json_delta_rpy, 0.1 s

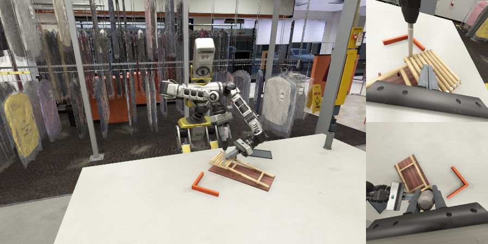R 606 -57 222, 36 17 -92, 42 -91 -1, 27. L 549 -14 76, 1 -89 -46, -100 0 -1, 0. Base. Camera 1436 -471 630, -92 22 -34, 24 97 -2

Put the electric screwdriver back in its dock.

{"right": {"position": {"x": 0.0, "y": 0.0, "z": 1.0}, "grip": 0.00}, "left": {"grip": 0.04}}
